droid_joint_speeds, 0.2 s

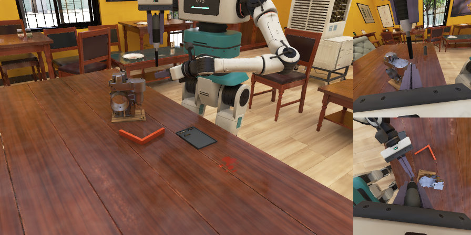R joints 104 12 -84 88 -77 99 23, 432 -1 344, 0 1 -100, 82 -58 0, 30. L joints 39 45 -55 100 -60 50 -71, 434 11 203, 0 -94 -33, -100 -1 3, 3. Torso joints 409. Base. Camera 1214 818 553, -67 -60 -44, -67 74 1

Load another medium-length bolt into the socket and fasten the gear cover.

[0.00, 0.01, 0.00, 0.01, 0.00, 0.00, 0.00, 1.00, -0.02, -0.02, 0.02, 0.01, 0.01, -0.02, -0.07, 1.00, 0.000, 0.000, 0.000, 0.00]
